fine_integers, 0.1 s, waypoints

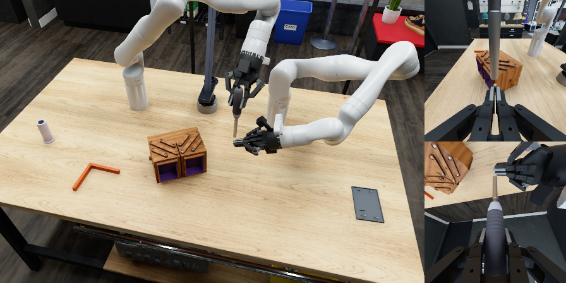R 402 194 387, 64 -15 -75, 23 97 0, 29. L 401 216 201, 0 -93 -37, -100 0 0, 2. Camera 1250 296 1046, -69 -15 -70, -22 98 1
40204,19435,38732,2846,24067,-1035,2855,40144,21618,20143,14828,-14807,10079,171

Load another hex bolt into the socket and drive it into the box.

40168,19401,38807,2798,24081,-1017,0,40155,21589,20100,14832,-14808,10086,0
